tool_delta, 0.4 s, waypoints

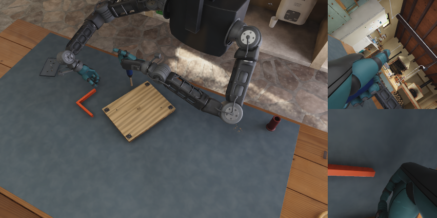R -367 1104 863, 66 45 -61, 16 71 69, 0, tips 18 39 106, 19 51 108, 7 44 67, -11 42 60. L -192 831 870, -44 -4 90, 90 4 44, 0, tips 65 -96 79, 22 -37 73, 5 -37 74, -11 -35 72. Base. Camera 1172, 0 84 54, 100 0 0

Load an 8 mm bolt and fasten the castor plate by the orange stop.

R459485545508492533500t500502500i501498498m500500501r500500500 L500500500500499500500t500500500i500498496m500498494r500498496 B500500500
